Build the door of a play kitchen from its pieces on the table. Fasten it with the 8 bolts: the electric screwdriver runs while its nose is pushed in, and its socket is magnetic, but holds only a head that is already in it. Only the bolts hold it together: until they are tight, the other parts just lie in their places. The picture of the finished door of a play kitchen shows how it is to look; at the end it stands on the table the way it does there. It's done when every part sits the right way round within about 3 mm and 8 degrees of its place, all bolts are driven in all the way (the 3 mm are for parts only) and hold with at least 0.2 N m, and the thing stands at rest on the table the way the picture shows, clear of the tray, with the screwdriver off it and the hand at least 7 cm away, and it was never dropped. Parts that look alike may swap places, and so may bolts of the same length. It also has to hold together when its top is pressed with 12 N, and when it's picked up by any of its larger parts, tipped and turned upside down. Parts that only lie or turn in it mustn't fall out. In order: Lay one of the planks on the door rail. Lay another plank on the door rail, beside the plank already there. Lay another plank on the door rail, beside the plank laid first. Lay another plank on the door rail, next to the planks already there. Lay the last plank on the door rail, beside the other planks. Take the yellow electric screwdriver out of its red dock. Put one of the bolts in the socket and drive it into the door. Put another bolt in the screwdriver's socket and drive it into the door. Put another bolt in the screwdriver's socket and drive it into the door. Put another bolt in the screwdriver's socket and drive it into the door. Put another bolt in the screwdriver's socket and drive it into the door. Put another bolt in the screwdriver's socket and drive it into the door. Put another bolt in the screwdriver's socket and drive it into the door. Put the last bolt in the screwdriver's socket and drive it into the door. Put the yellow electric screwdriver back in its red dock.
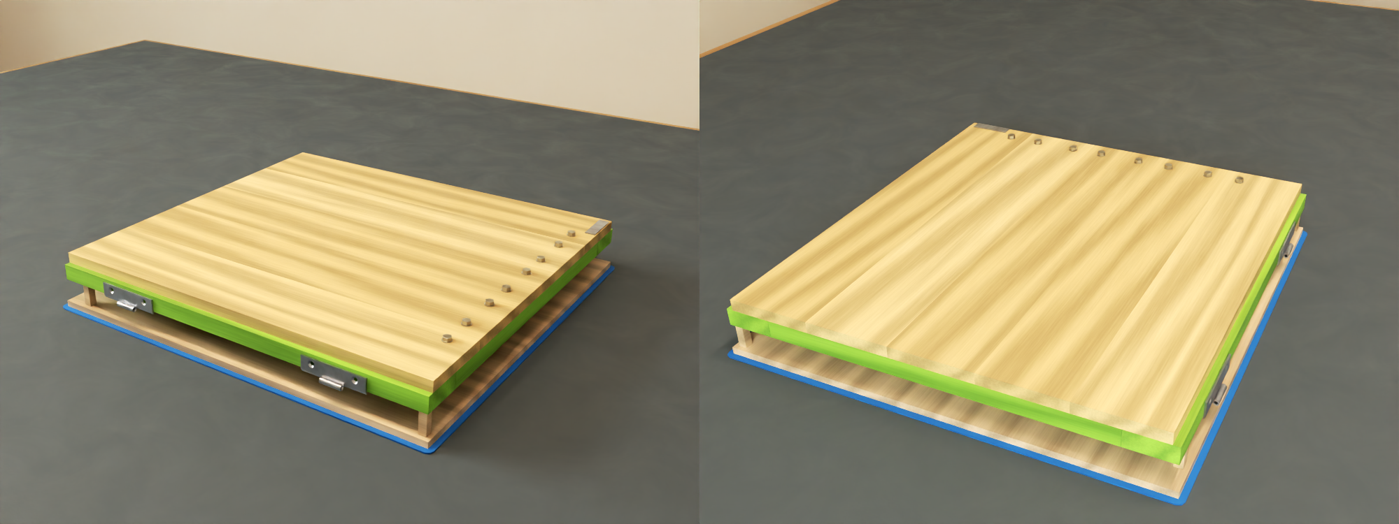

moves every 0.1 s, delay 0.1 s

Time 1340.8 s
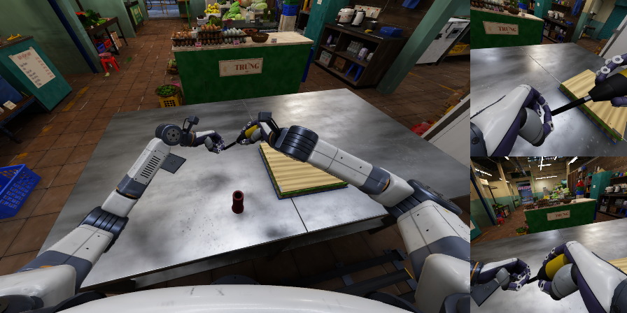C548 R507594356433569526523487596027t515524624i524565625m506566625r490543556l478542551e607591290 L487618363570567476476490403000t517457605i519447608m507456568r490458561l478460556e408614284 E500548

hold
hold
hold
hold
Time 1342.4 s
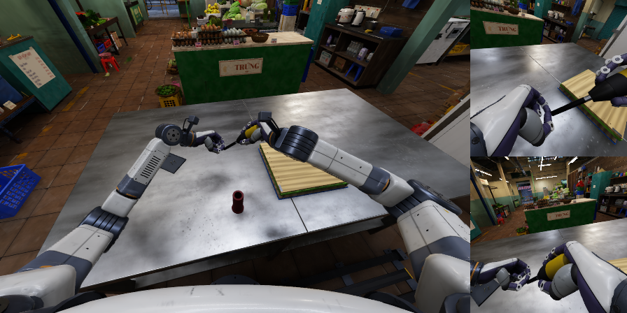C548 R506594356433569526523487596027t516524624i523565625m506566625r490543556l478542551e607591290 L487618363570567476476490403000t517457605i519447608m507456568r490458561l478460556e408614284 E500548

hold
hold
hold
Ll500500499
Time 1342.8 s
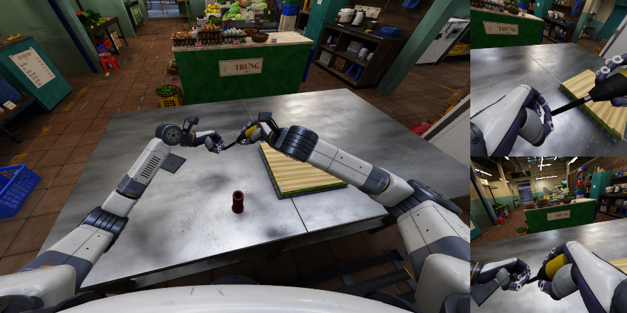C548 R506594356433569526523487596027t516524624i523565625m506566625r490543556l478542551e607591290 L487618363570567476476490403000t517457605i519447608m507456568r490458561l478460556e408614284 E500548

hold
Ll501500500
hold
hold
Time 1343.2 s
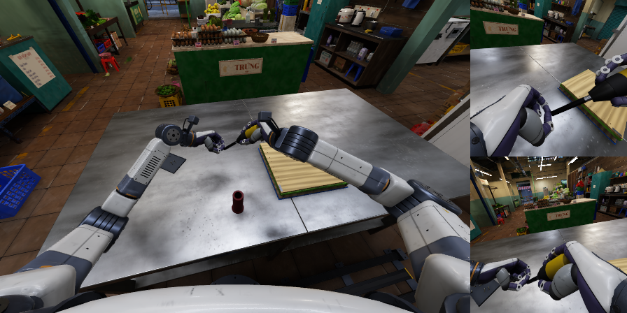C548 R506594356433569526523487596027t516524624i523565625m506566625r490543556l478542551e607591290 L487618363570567476476490403000t517457605i519447608m507456568r490458561l479460555e408614284 E500548

Rm499488496
hold
Ri499488497
Rt503530490
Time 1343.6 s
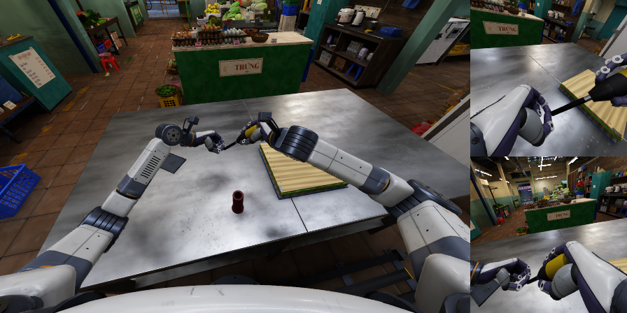C548 R506594356432569526523487596027t516524624i523565625m505566625r490543556l478542551e607591290 L487618363570567476476490403000t517457605i519447608m507456568r490458561l479460555e408614284 E500548

hold
hold
Rm500489495
hold
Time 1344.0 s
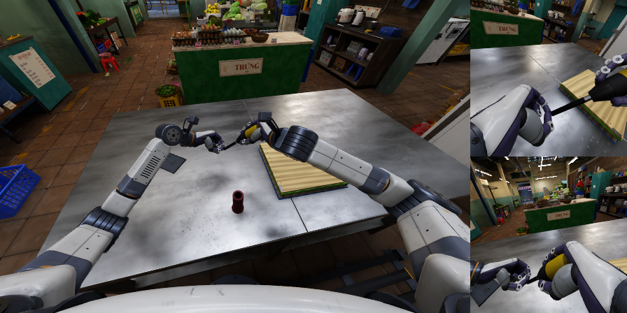C548 R506594356432569526523487596027t516524624i524565626m505566626r490543556l478542551e607591290 L487618363570567476476490403000t517457605i519447608m507456568r490458561l479460555e408614284 E500548

hold
hold
hold
hold
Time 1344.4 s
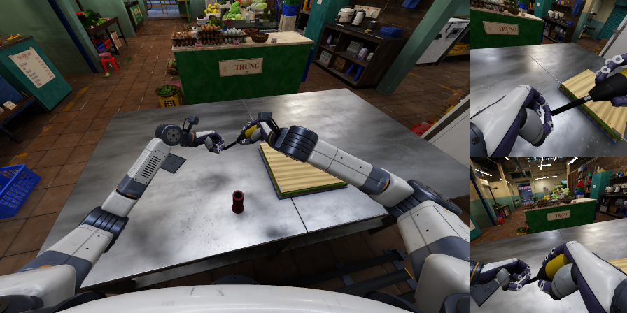C548 R506594356432569526523487596027t516524624i524565626m505566625r490543556l478542551e607591290 L487618363570567476476490403000t517457605i519447608m507456568r490458561l479460555e408614284 E500548

hold
hold
hold
hold
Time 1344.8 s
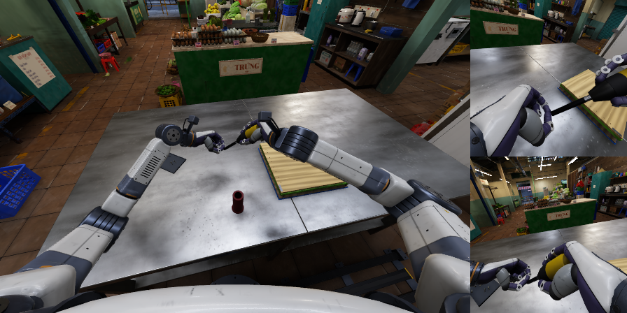C548 R506594356432569526523487596027t516524624i524565626m505566625r490543556l478542551e607591290 L487618363570567476476490403000t517457605i519447608m507456568r490458561l479460555e408614284 E500548

hold
hold
hold
Rt503530490
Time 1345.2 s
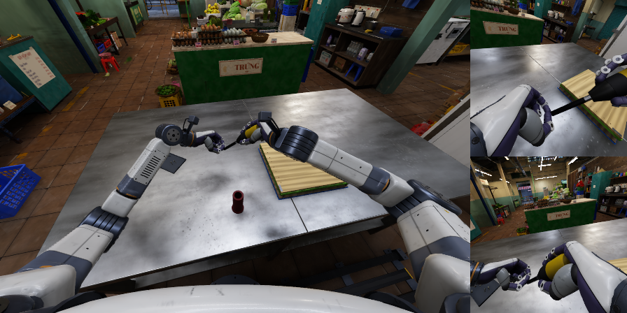C548 R506594356432569526523487596027t516524624i524565626m505566625r490543556l478542551e607591290 L487618363570567476476490403000t517457605i519447608m507456568r490458561l479460555e408614284 E500548

Ri498488496
hold
hold
hold
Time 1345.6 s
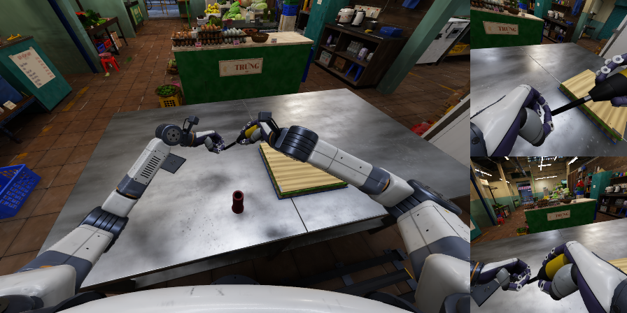C548 R506594356432569526523487596026t516524624i524565625m505566625r490543556l478542551e607591290 L487618363570567476476490403000t517457605i519447608m507456568r490458561l479460555e408614284 E500548

hold
hold
hold
Rt502530490
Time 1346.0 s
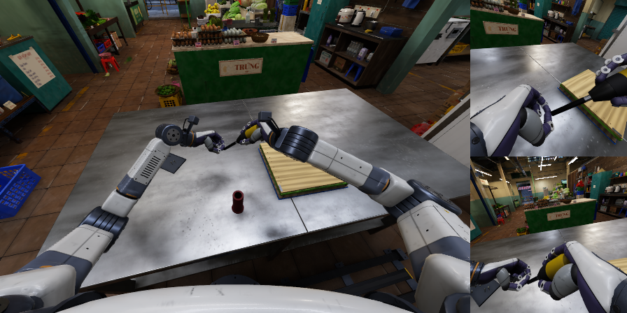C548 R506594356432569526523487596026t516524624i524565625m505566625r490543556l478542551e607591290 L487618363570567476476490403000t517457605i519447608m507456568r490458561l479460555e408614284 E500548

hold
hold
hold
hold
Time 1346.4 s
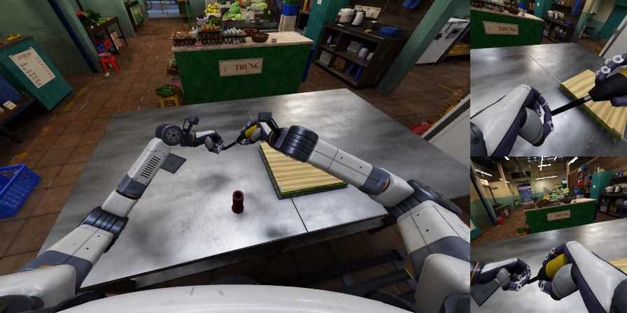C548 R506594356432569526523487596026t515524624i524565625m505566625r490543556l478542551e607591290 L487618363570567476476490403000t517457605i519447608m507456568r490458561l479460555e408614284 E500548

hold
Rt503530490
hold
hold
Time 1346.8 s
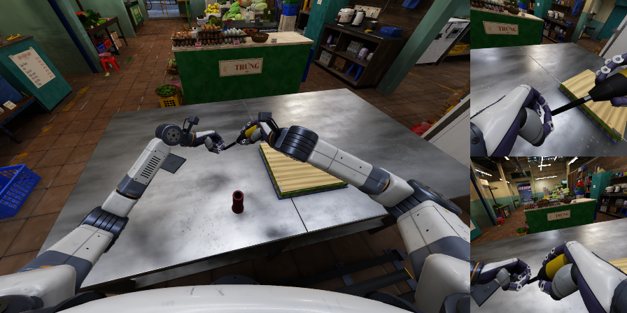C548 R506594356432569526523487596026t515524624i524565625m505566625r490543556l478542551e607591290 L487618363570567476476490403000t517457605i519447608m507456568r490458561l479460555e408614284 E500548

hold
hold
hold
Rt504530490
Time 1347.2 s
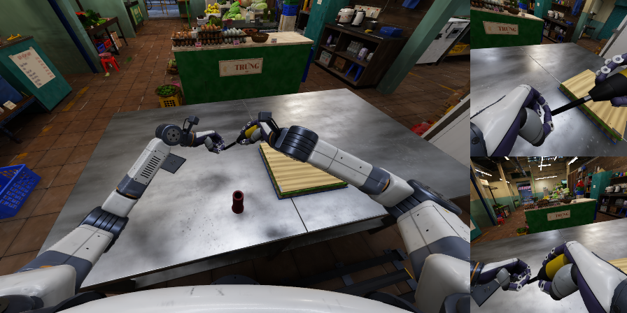C548 R506594356432569526523487596026t515524624i524565625m505566625r490543556l478542551e607591290 L487618363570567476476490403000t517457605i519447608m507456568r490458561l479460555e408614284 E500548

hold
hold
hold
hold
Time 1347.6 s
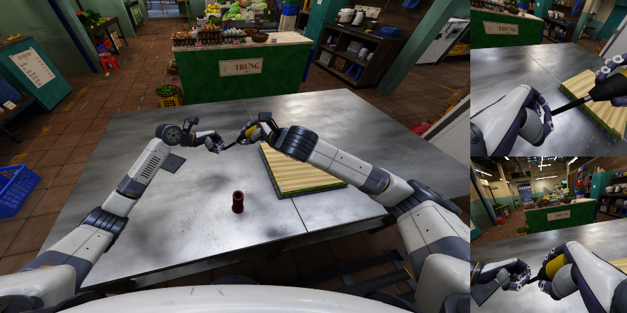C548 R506594356432569526523487596026t515524624i524565625m505566625r490543556l478542551e607591290 L487618363570567476476490403000t517457605i519447608m507456568r490458561l479460555e408614284 E500548

hold
hold
hold
hold
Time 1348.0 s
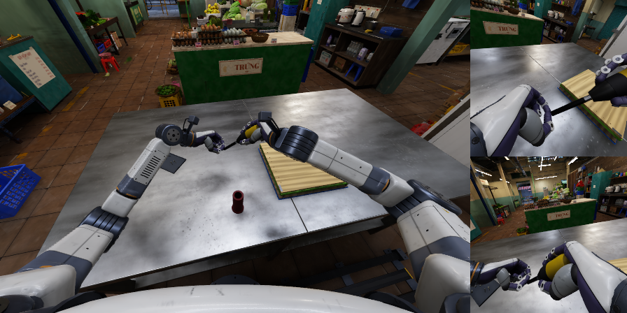C548 R506594356432569526523487596026t515524624i524565625m505566625r490543556l478542551e607591290 L487618363570567476476490403000t517457605i519447608m507456568r490458561l479460555e408614284 E500548

hold
hold
hold
Rm501489496
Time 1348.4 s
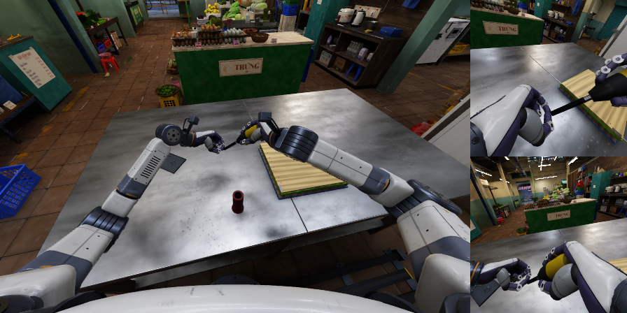C548 R506594356432569526523487596026t515524624i524565625m505566625r490543556l478542551e607591290 L487618363570567476476490403000t517457605i519447608m507456568r490458561l479460555e408614284 E500548

hold
hold
hold
hold
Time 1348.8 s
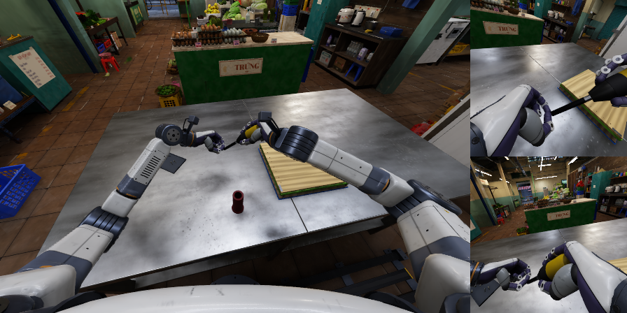C548 R506594356432569526523487596027t515524624i524565625m506566625r490543556l478542551e607591290 L487618363570567476476490403000t517457605i519447608m507456568r490458561l479460555e408614284 E500548

hold
hold
hold
hold
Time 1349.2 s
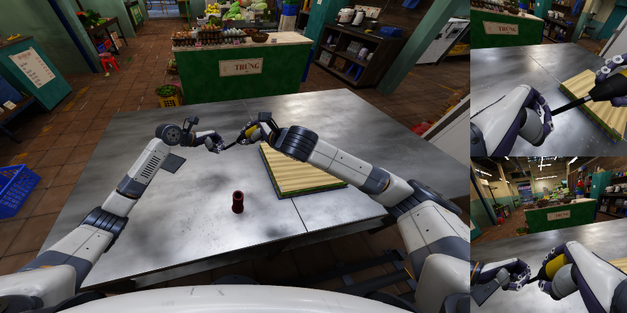C548 R506594356432569526523487596027t515524624i524565625m506566625r490543556l478542551e607591290 L487618363570567476476490403000t517457605i519447608m507456568r490458561l479460555e408614284 E500548

hold
hold
hold
hold
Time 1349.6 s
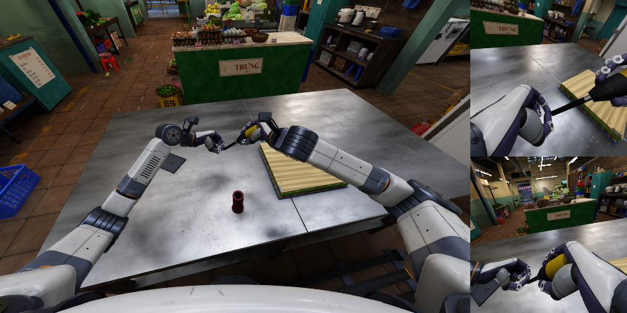C548 R506594356432569526523487596027t515524624i524565625m506566625r490543556l478542551e607591290 L487618363570567476476490403000t517457605i519447608m507456568r490458561l479460555e408614284 E500548

hold
hold
hold
Rt504530490
